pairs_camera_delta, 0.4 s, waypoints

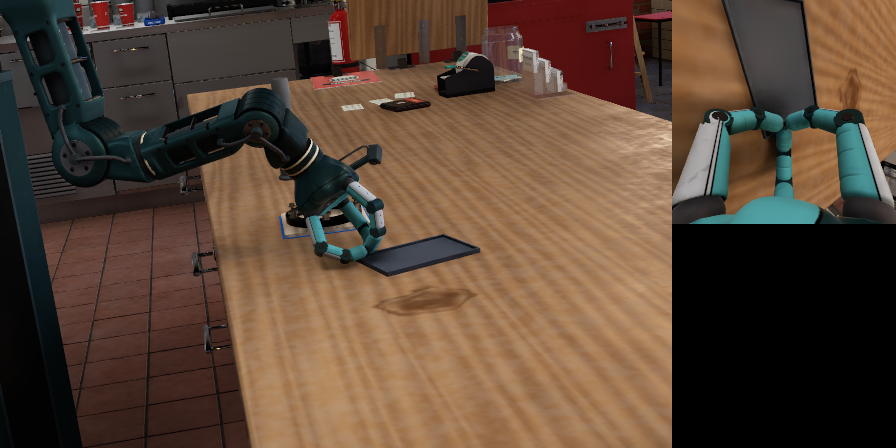R 49 40 1416, 56 80 -22, -32 -3 -95, 6, tips 0 -10 135, 10 6 136, -10 6 136. Base. Camera 1194, -11 -96 -27

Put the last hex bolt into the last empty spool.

position x=-6 y=-1 z=+3 rotation rx=-0.1 ry=-0.1 rz=+0.0 grip=-6 thumb thumb_x=+0 thumb_y=+1 thumb_z=-1 index index_x=-3 index_y=-4 index_z=-3 middle middle_x=+1 middle_y=-2 middle_z=-1 | base forward=+0 left=+0 turn_left=+0.0
